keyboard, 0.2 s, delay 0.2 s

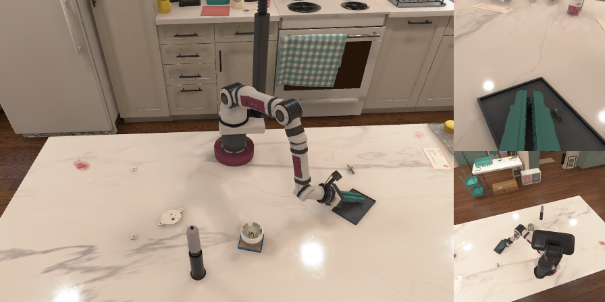R 463 945 850, 91 38 20, 21 -1 -98, 6. Camera 964, -1 64 77, 100 2 0

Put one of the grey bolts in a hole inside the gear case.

> a19 r16 s8 k8 q5 l1 x6
